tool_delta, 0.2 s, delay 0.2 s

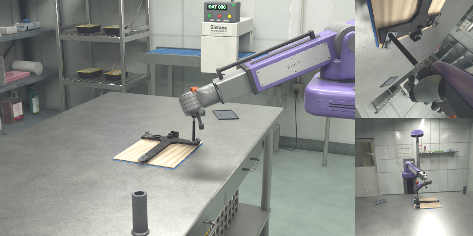R 102 508 1849, 68 12 72, -71 35 61, 0, tips 36 66 101, 19 32 73, 5 29 74, -8 26 70, -20 27 70. Base. Camera 652, 0 28 96, 100 1 0

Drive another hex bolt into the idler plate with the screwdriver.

R503502500500499499500t498502499i500499496m500500500r500503484l502502481 B500500500
